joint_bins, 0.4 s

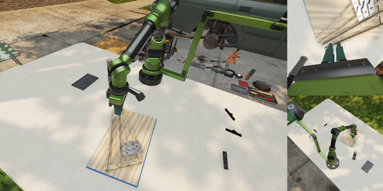R joints -33 30 -34 98 -3 66 49, 435 40 111, 2 -6 -100, 95 30 0, 13. Camera 721 275 562, -66 -29 -69, -47 88 8

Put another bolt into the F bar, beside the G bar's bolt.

154 103 123 146 117 130 82 35
